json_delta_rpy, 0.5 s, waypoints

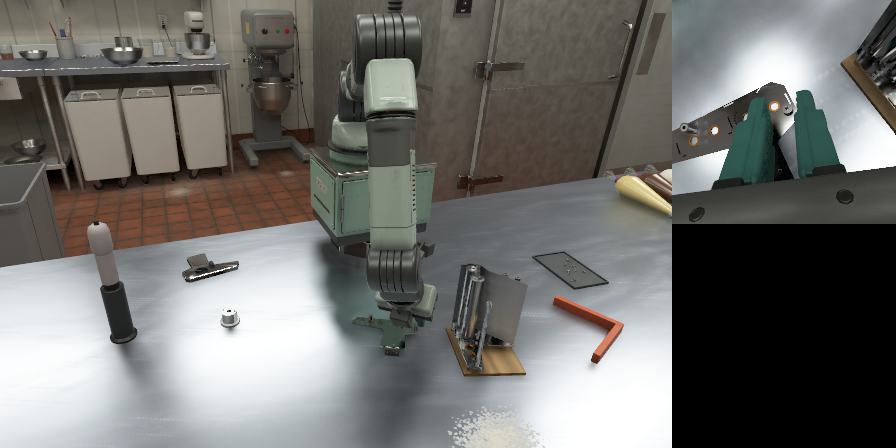R 383 -78 46, -39 45 -80, 71 70 4, 20. Camera 975 -466 579, -84 32 -44, 35 94 1

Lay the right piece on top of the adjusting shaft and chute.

{"arm": {"position": {"x": -8.6, "y": 11.3, "z": -19.6}, "rotation": {"roll": 0.0, "pitch": -0.1, "yaw": -0.1}}}
